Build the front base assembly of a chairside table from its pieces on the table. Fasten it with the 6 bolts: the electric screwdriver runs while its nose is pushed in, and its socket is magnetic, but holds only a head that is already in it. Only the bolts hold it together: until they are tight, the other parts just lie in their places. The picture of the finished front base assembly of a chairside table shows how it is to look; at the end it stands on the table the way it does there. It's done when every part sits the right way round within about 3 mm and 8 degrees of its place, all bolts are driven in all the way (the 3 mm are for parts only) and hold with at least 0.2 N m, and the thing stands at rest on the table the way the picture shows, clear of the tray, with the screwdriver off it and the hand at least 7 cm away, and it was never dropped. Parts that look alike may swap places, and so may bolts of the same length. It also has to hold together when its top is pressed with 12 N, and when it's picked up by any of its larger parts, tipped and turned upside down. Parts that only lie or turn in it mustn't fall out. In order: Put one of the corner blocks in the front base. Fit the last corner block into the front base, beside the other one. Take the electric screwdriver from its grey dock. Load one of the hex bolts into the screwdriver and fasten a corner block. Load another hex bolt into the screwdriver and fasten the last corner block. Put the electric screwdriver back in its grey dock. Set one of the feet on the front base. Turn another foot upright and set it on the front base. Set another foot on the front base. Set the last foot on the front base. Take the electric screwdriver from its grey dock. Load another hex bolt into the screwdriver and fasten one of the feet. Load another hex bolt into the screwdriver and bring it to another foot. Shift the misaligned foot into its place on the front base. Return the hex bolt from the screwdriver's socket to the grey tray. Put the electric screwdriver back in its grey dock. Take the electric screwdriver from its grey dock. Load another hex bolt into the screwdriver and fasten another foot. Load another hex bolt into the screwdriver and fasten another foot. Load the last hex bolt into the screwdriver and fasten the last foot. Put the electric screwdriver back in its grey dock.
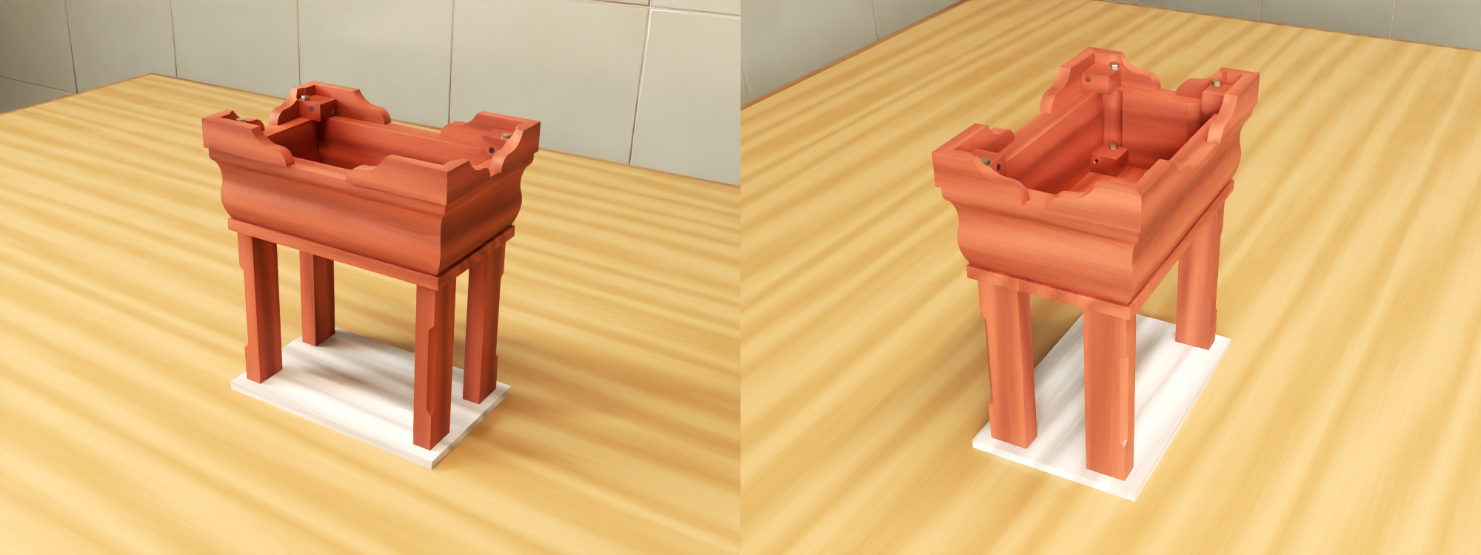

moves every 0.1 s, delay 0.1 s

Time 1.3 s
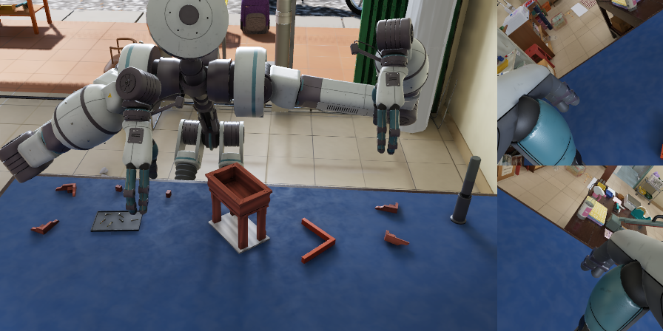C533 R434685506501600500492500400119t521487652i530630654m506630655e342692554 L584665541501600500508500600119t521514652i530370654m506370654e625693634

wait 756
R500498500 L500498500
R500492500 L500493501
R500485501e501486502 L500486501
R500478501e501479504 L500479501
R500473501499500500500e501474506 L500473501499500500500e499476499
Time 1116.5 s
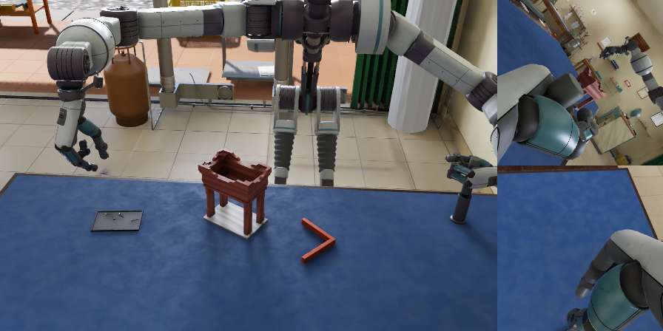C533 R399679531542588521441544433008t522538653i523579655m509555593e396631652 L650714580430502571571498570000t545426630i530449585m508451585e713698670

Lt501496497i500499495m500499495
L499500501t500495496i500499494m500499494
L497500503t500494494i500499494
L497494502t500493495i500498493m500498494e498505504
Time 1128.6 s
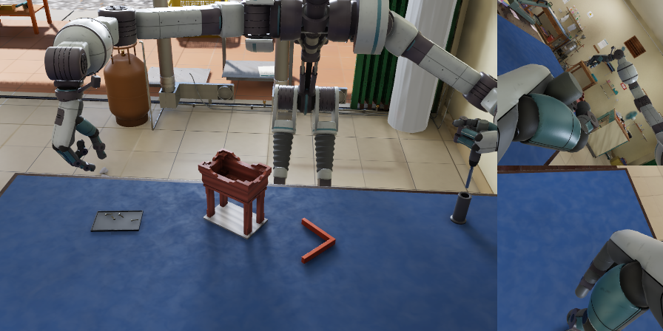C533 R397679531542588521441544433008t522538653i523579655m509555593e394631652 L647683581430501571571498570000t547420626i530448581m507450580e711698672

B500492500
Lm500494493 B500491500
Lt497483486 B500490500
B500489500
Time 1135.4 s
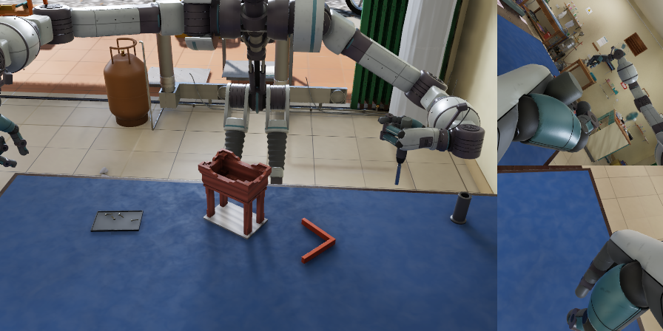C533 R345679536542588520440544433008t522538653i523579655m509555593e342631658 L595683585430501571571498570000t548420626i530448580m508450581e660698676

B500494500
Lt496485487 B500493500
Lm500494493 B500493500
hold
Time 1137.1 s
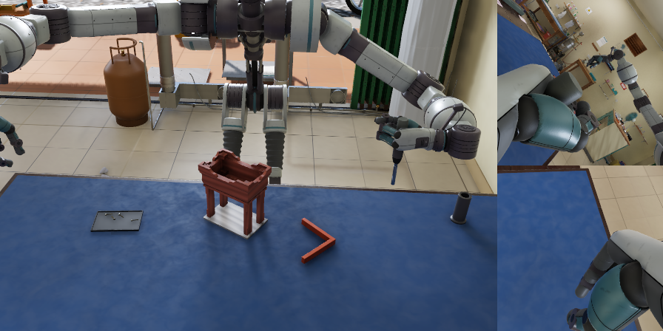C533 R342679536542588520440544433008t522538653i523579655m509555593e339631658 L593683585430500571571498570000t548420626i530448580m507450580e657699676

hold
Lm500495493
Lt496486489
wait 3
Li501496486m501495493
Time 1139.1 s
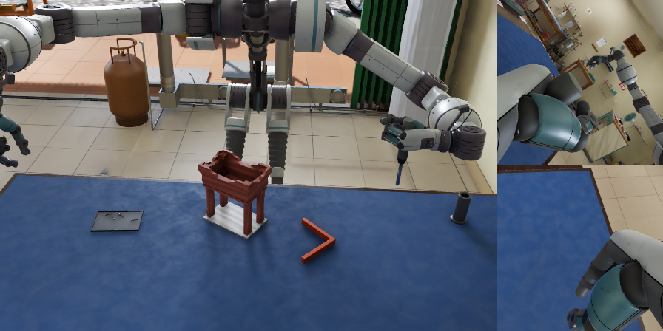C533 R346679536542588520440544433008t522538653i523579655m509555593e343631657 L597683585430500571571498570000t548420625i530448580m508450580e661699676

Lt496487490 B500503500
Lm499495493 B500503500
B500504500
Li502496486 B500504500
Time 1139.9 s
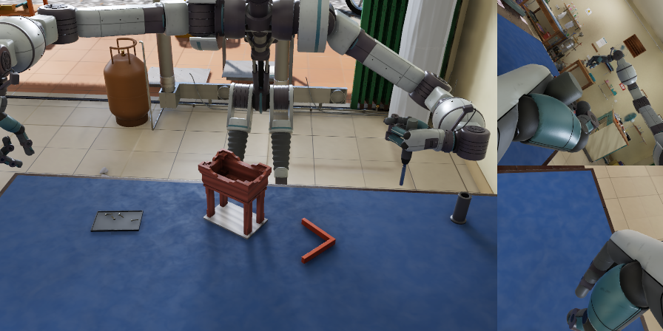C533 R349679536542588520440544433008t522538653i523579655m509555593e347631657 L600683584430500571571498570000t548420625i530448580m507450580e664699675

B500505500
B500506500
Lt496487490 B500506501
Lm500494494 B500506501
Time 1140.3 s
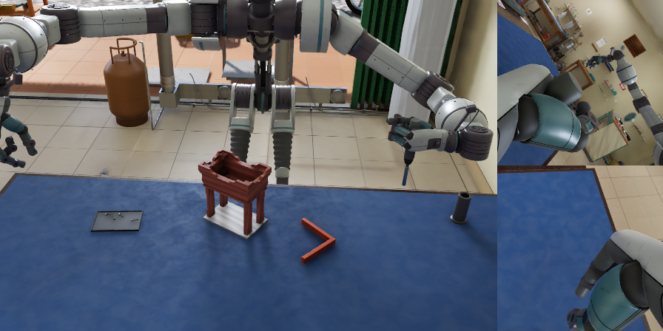C533 R351679535542588520440544433008t522538653i523579655m509555593e349631657 L602683584430500571571498570000t548420626i530448580m507450580e666699675

B500505500
B500505500
Lm501495493 B500505500
B500506500
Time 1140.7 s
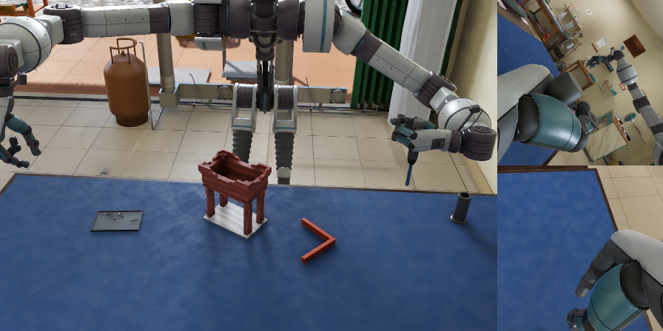C533 R354679535542588521440544433008t522538653i523579655m509555593e351631656 L604683584430500571571498570000t548420626i530448580m507450581e668699675

Lt496487489 B500506500
B500506500
B500505500
Lm500495493 B500505500
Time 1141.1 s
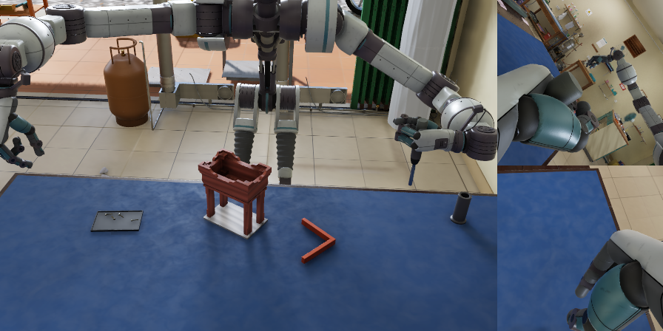C533 R356679535542588521440544433008t522538653i523579655m509555593e353631656 L607683584430500571571498570000t548420625i530448580m508450580e671699675

Lt496487490 B500505500
B500505500
B500499500
hold
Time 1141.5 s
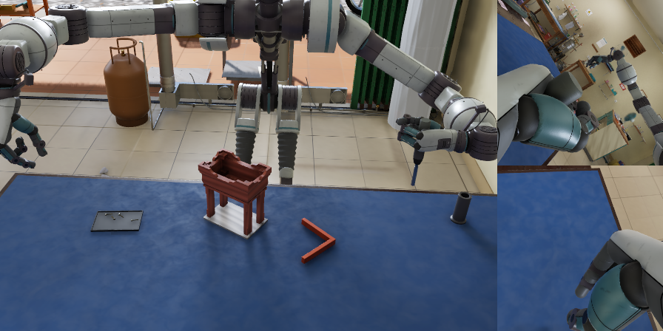C533 R358679535542588521440544433008t522538653i523579655m509555593e355631656 L609683584430500571571498570000t548420625i530448580m508450580e672699675

Lm499495494
hold
hold
hold
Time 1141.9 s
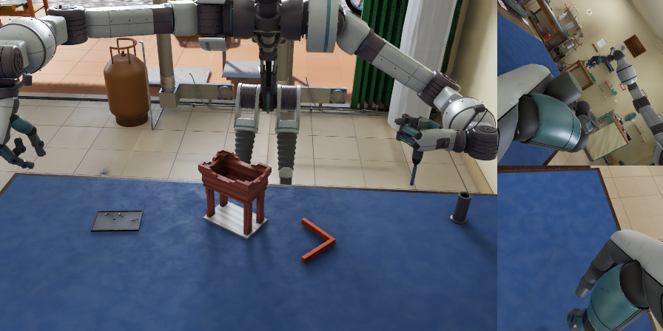C533 R356679535542588520441544433008t522538653i523579655m509555593e354631656 L607683584430500571571498570000t548420625i530448580m507450580e671699675

Li501496487
hold
hold
Lm500495494
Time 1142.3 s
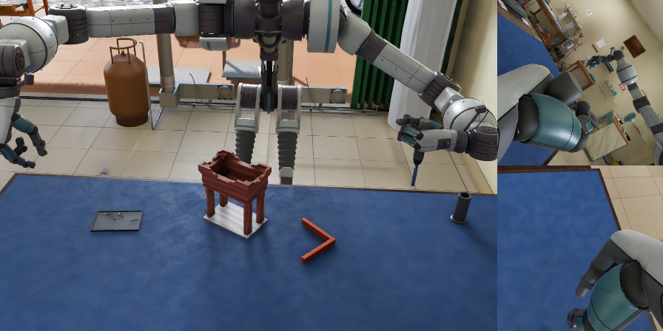C533 R357679535542588521440544433008t522538653i523579655m509555593e354631656 L608683584430500571571498570000t548420625i530448580m507450580e671699675

hold
hold
Lt496488491
Lm501495493
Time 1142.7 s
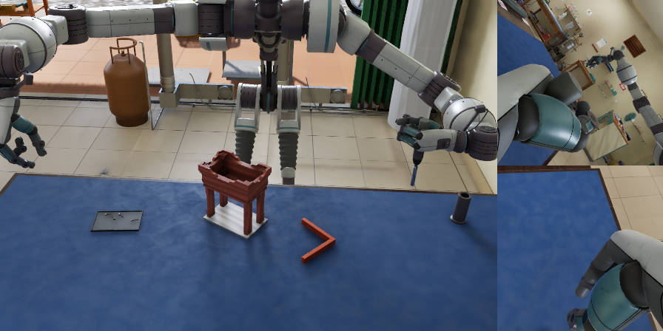C533 R357679535542588521440544433008t522538653i523579655m509555593e354631656 L608683584430500571571498570000t548420626i530448580m508450580e671699675

hold
hold
hold
hold
Li500496487
Lm500495494
hold
Li501496487
hold
hold
Lm500495493
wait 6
Lm499495494
hold
hold
hold
Lm500495494
hold
hold
hold
Li502496487m501495494
hold
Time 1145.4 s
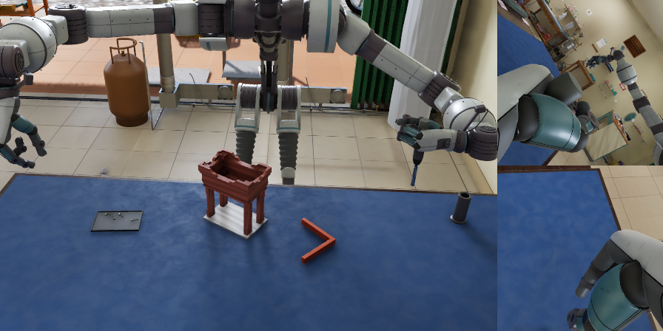C533 R357679535542588521440544433008t522538653i523579655m509555593e354631656 L608683584430500571571498570000t548420626i530448580m507450580e671699675

hold
Li501496487
hold
hold
Lm500495493
hold
hold
hold
Lm499495493
hold
hold
hold
hold
Lm500495494
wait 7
Lt497489491m501495494
hold
hold
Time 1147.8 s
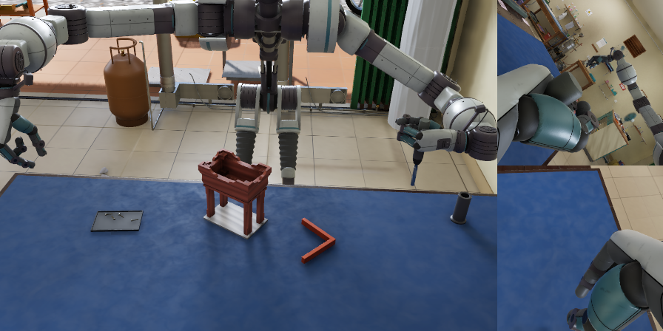C533 R357679535542588521440544433008t522538653i523579655m509555593e354631656 L608683584430500571571498570000t548420625i530448580m508450581e671699675

hold
Lt496489492
Li500496487
Lm500495493
hold
hold
Lm500495494
hold
Li501496488
hold
hold
Lm499496493
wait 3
Lm500495494
hold
hold
Li502496488
hold
Lm501495494
hold
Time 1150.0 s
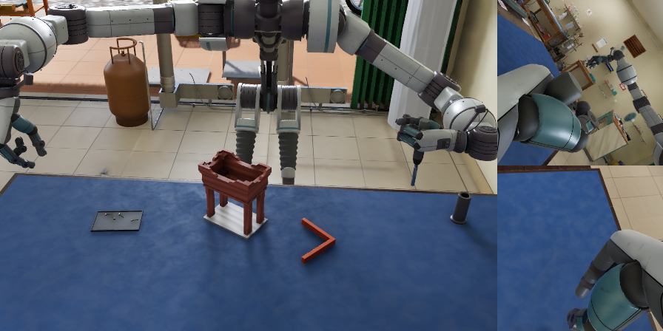C533 R357679535542588521440544433008t522538653i523579655m509555593e354631656 L608683584430500571571498570000t548420626i530448580m507450580e671699675

hold
hold
Lt496489492
Li501496488m500496494
hold
hold
hold
hold
Lm499496494
hold
hold
Li501495488
hold
hold
Lm500496494
hold
hold
hold
hold
hold
Lm501496494
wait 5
Lm500496493
hold
hold
hold
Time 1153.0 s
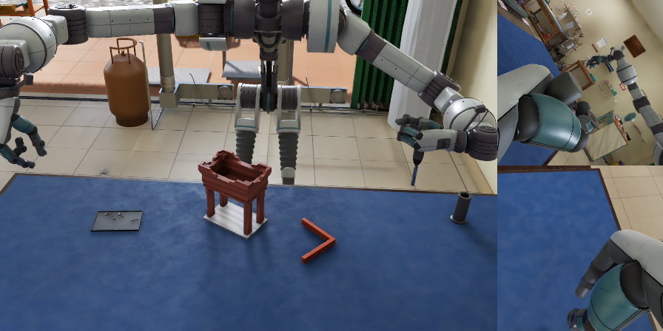C533 R357679535542588521440544433008t522538653i523579655m509555593e354631656 L608683584430500571571498570000t548420626i530448580m507450580e671699675

hold
Lm499496494
hold
Li500495488
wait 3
Li501496488m500496494
hold
Lm501496494
Li502496488
hold
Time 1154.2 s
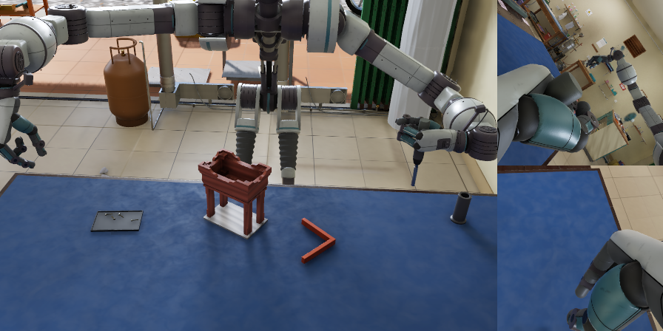C533 R357679535542588521440544433008t522538653i523579655m509555593e354631656 L608683584430500571571498570000t547420626i530448580m508450580e671699675

hold
hold
Lm500495494
hold
hold
hold
Lt496490492i501495488
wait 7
Lm499496494
hold
Lt496489492
hold
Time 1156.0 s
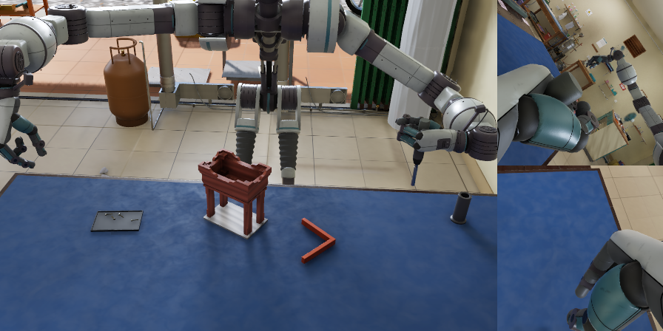C533 R357679535542588521440544433008t522538653i523579655m509555593e354631656 L608683584430500571571498570000t548420626i530448580m508450580e671699675

hold
Lm500496494
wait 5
Lm501496494
hold
hold
hold
hold
Rt499492502i499510502 Lm500496494
Rt499475503i498528502
Rt500459501i499540500
Rt501458497i500538496
Rt501471495i500524495
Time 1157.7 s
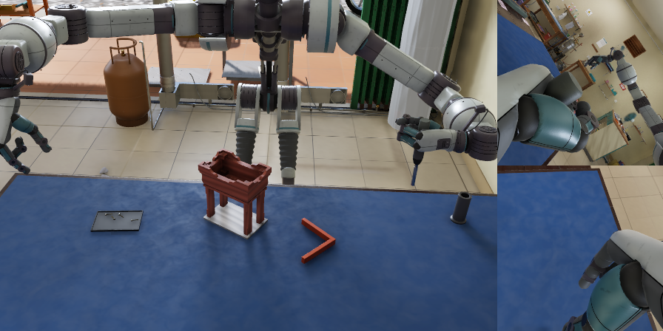C533 R357679535542588521440544433057t521507656i521613657m509555593e354631656 L608683584430500571571498570000t548420626i530448580m508450580e671699675

Rt500486497
hold
Lm499496494
hold
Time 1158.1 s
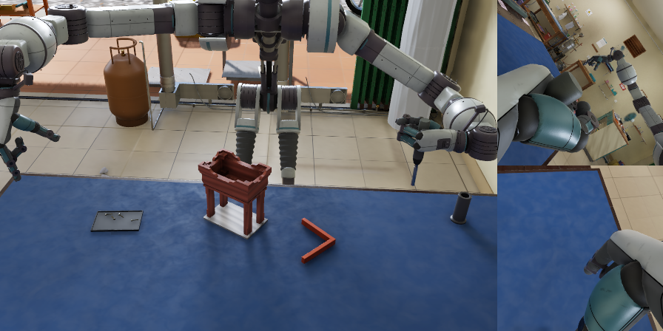C533 R357679535542588521440544433084t521486652i522627654m509555593e354631656 L608683584430500571571498570000t548420626i530448580m508450580e671699675

hold
hold
hold
Lm500496494
hold
hold
hold
hold
hold
Lm501496494
hold
hold
hold
Lm500496494
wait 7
Lm499496494
hold
hold
hold
Lm500496494
hold
hold
hold
hold
Li501495489
hold
hold
Lm501496494
hold
hold
Lm500496494
hold
hold
hold
hold
Lt497489492
hold
hold
hold
hold
hold
Li501495488
hold
hold
Lm499496494
hold
hold
Lm500496494
hold
Lt496490492
hold
Rt500506501i500499500
R504506503501495500500t500509502i500495501 L499490501
R509516507502489500500t500511501i500493500 L498478501e496506497
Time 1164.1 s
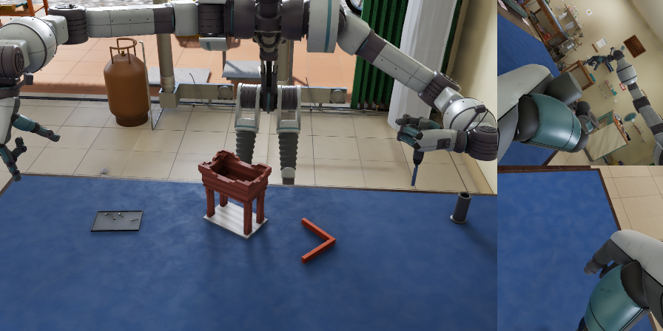C533 R357679535542588521441544433079t521489652i522624655m509555593e354631656 L608683584430500571571498570000t548420625i530448580m507450580e672699675

R514525511504481500500t500511500i500494499 L486471502498501499500e493510492
R517530513505475500500t500511500i500493499 L470473502496502498500
R518530513505471500500t500511500i500492500 L456480502494504498500m501496494
R517529512505470499500t500510500i500491500 L449492502493505498500
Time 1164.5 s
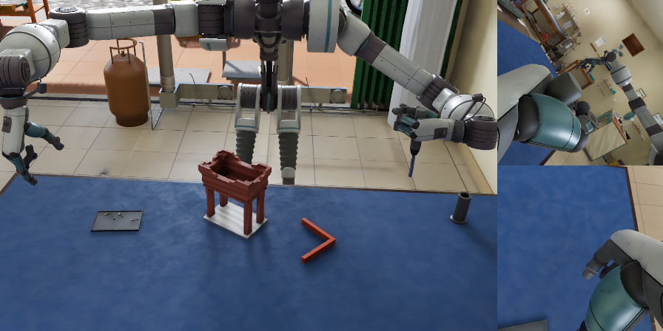C533 R363689540533587537462548421060t522503653i522614655m509555593e354635655 L600672585431503573573499569000t548420625i530448580m507450580e669702670

R516526511504469498500t500510496i500490496e504507490 L446500502492506499500
R516525510504469497500t501510488i500490490 L445502503491506498500m500496494
R515523510503470496500t502510484i502490486 L445501503490506498500
R515523511503470496500t502507486i503491485 L444501504489507498500
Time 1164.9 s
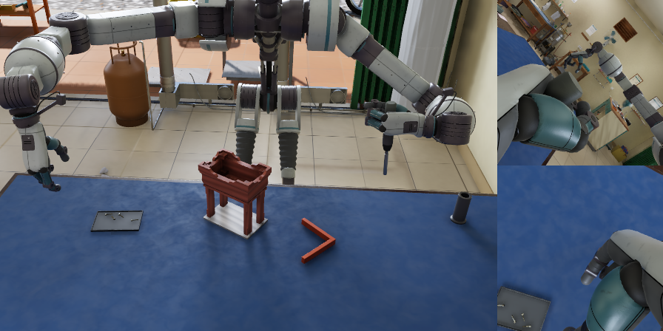C533 R369700545515584552500553415038t522518646i522599648m509555593e356638651 L578672586439512578579505561000t548420625i530448580m508450580e662708660

R515522511502470495500t501507491i502491490e504507493 L443501503488508498500
R516522511501470495500t500508495i501491495 L442501502488508499500
R514520511500470494500t500510498i501490499 L442500502488508499500e470510462
R514520512500470493500t500508499i501490500 L442501503488509499500
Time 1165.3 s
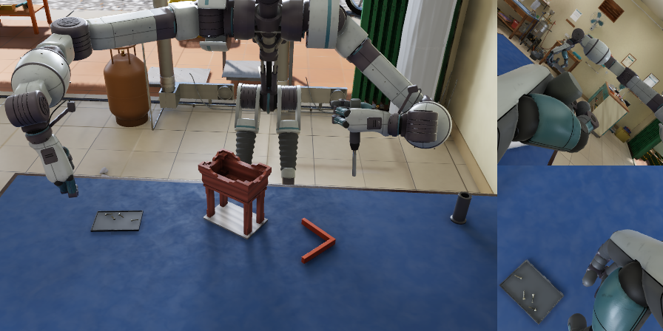C533 R375709550496583556538553424023t524527634i525587635m509555593e357642649 L556673588449525582586512550000t548420625i530448580m508450580e650714645

R514520513500470492500i501490500 L442501504488509499500
R514521514499471492500t500505500i500495500 L441503503488510500500
R513520513498471492500t500507500i500496500 L441503503488510500500i502495489
R512520513498471491500t500503500i500499500e501509499 L441502503488510501500
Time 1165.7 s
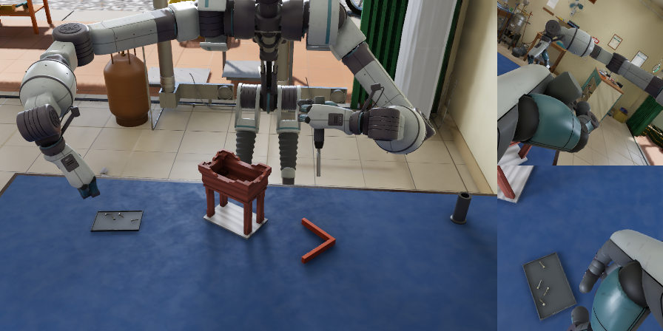C533 R380717555482585550571547447009t524536633i526577635m509555593e358646648 L533675589461538584592519534000t548420625i530448580m508450580e633718629

R513521512498471490500t501500498i501493498m500500499 L443501504488510501500
R513521513497472489500t501506496i502488495m500499496 L445500504488511501500
R513521514496472489500t502513494i503485492 L445500505488511501500e460490466
R512521515496472488500t501512496i502491495m500500496 L444501506489510502500m499496494
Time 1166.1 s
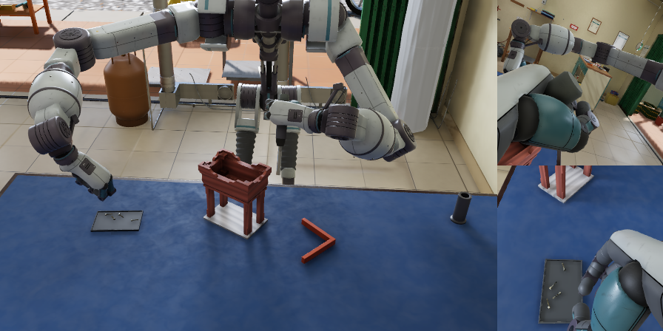C533 R385726559475590537592534479000t525541631i528567632m509554590e358651649 L510676591474550583596524516000t548420625i530448580m508450580e614717615

R513522516495472487500t499498504i498510505m500500503 L444502506490510502500
R513526517495473487500t499495504m500500503 L444502506491510502500i501495489
R512527516494474487500m499500504e498511505 L444500505491509502500m500496494e451490475
R513530516494475486500 L445500504491508502500
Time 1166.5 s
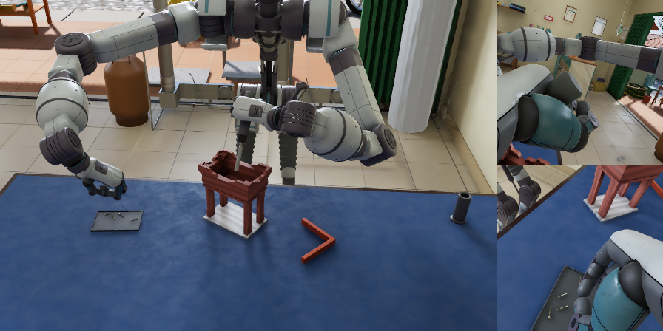C533 R390736565480596520597517515000t524543633i527573635m509554591e358656651 L488677593485559580596528498000t548420625i530448580m507450580e594714605

R512530515494478487500i500501500 L447501504492508502500t496490493
R511528512495482489500 L450501504493507503500e460485481
R507524508497489493500 L455501503495505502500
R504521505499495497500 L462501501496504502500
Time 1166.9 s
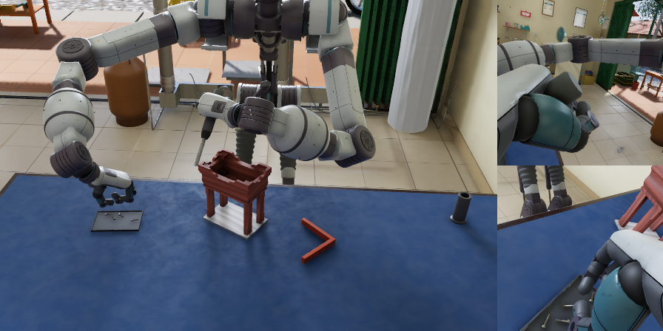C533 R396748569492599508590504543002t524542633i527574635m508554593e358661652 L467678595492565575594530484000t548420626i530448580m507450580e576709597

R501513501 L469500501496503502500
L475500501
R500500500 L485500501498501501500
L494500500
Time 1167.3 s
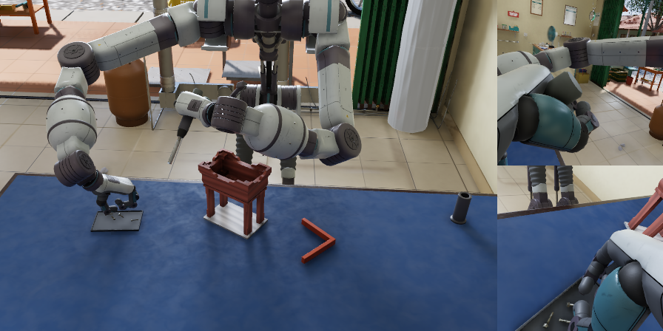C533 R396753570493599508590503545002t524542633i527574635m508554593e358663652 L455679596494567574593531479000t548420626i530448580m507450580e566707596

hold
hold
hold
hold
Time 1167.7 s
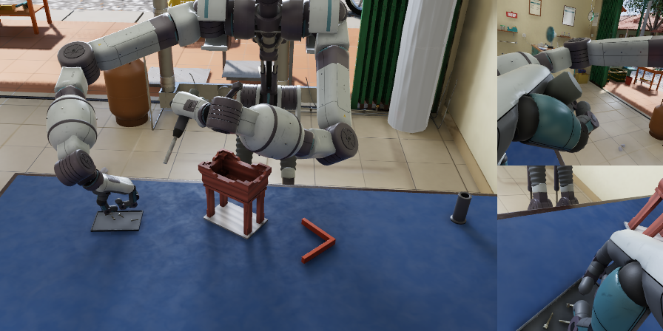C533 R396752570493599508590503544002t524542633i527574635m508554593e358663652 L454679596494567574593531479000t548420626i530448580m507450580e566707596

hold
Li501495488
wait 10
Lm501496494
hold
hold
hold
hold
Lm500497494
hold
Lm499497494
hold
hold
hold
hold
hold
hold
hold
Li500495489
hold
hold
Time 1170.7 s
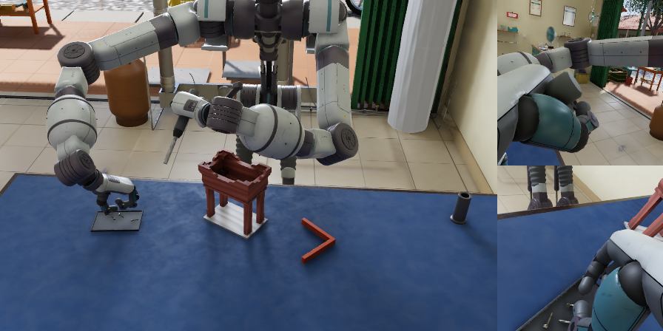C533 R396752570493599508590503544002t524542633i527574635m508554593e358663652 L454679596494567574593531479000t547420626i529448580m507450580e566707596

Lm500496494
Li501496488
hold
hold
Lm501497494
Li501496488
hold
hold
Li501496489
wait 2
Lm500496495
hold
Li502496489
hold
Lm499497494
hold
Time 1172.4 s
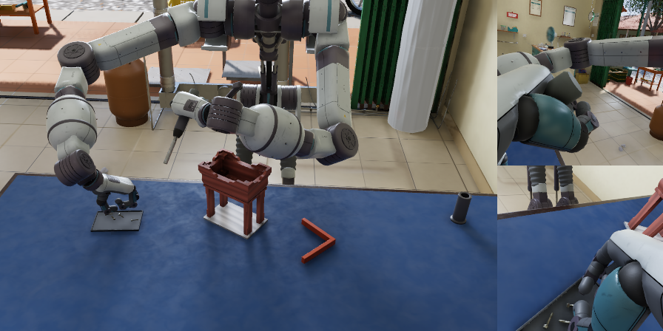C533 R396752570493599508590503544002t524542633i527574635m508554593e358663652 L454679596494567574593531479000t548420626i530448580m507450580e566707596

hold
hold
Li501495489
hold
hold
Lm500497494
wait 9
Lm501497495
Li501495488
hold
hold
hold
Lm500497494
hold
hold
Lm499497495
hold
hold
hold
hold
Lt497489493
hold
hold
Li500495488
hold
Lm500497494
hold
Lt496489491i501496488
Lm501497495
R501499500500498500500e500496498
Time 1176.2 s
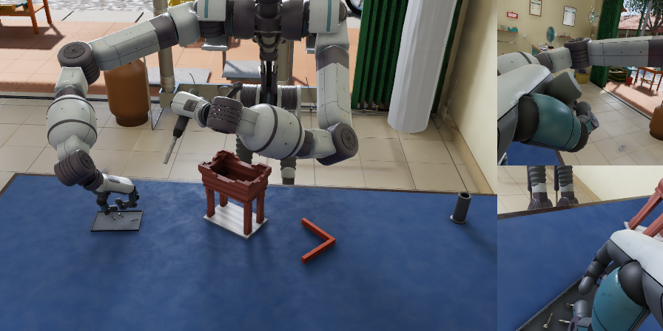C533 R396752570493599508590503544002t524542633i527574635m508554593e358663652 L454679596494567574593531479000t548420626i530448580m508450580e566707596

R505494500498492501500
R510490499497484502500
R512489499496476503500 Lt496490492
R512493500496472504500
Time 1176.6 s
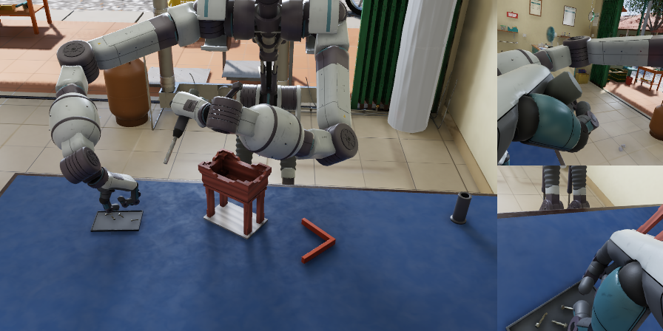C533 R399749570490599502579507561002t524542633i527575635m508554593e359661649 L454679596494567574593531479000t548420626i530448580m508450580e566707595

R511496500497470503500e508495485 Lm500497495
R510498500499470503500 Li501496489
R510497499500470502500
R510499499502470502500
